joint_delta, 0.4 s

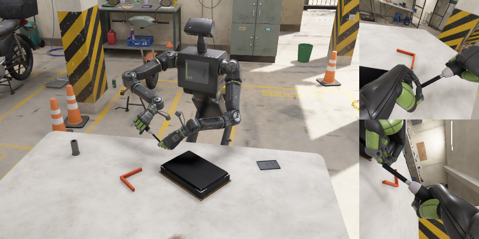R joints 77 31 -98 101 3 -76 59, 614 -135 159, 54 -45 -71, 83 41 37, 0, tips 35 62 103, 20 36 69, 5 34 70, -9 31 65, -22 31 61. L joints 40 16 -34 77 62 -55 38, 583 -2 109, -17 -78 -61, -98 11 14, 0, tips 17 -40 106, 19 -53 108, 7 -45 63, -10 -43 56, -22 -42 51. Torso joints 407. Base. Camera 2011 857 1147, -78 -40 -47, -45 89 -1

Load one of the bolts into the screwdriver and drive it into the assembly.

R505505502510505491492500t500503498i499510491m500511485r500511484l502509489 L501498498505497501505500t503483488i504517488m500500500r500500500l500500500 B500500500
